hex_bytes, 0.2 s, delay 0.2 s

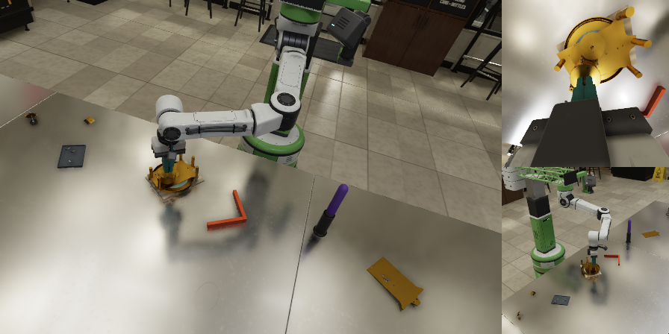R -150 749 750, -4 100 1, 89 3 45, 4. Base. Camera 846, 12 68 73, 99 -17 0

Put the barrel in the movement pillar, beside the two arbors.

7F580D800800800800FFF800800800
